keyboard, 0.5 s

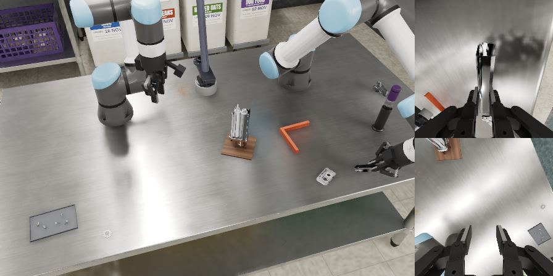R -158 702 880, 0 100 0, -33 0 -95, 40. L 603 1003 832, -37 86 33, 4 38 -93, 14. Camera 1043, 0 72 70, 100 1 0

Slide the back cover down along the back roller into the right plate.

L> a3 r47 s1 k1 e1 j1 x14
